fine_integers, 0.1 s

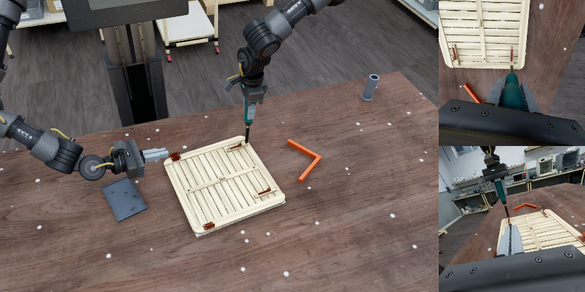R 432 1 153, -9 98 -16, 100 9 0, 2. L 367 299 180, 0 0 -100, -99 11 0, 34. Base. Camera 1189 -86 1007, -63 22 -74, 32 95 1
43228,71,15310,-12548,-13702,-10675,179,36662,29873,18012,20923,-23405,-12,3441,0,0,0

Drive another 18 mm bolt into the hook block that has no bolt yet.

43175,18,15320,-12541,-13705,-10687,279,36705,29797,18235,20917,-23415,-15,44,-2,-2,1
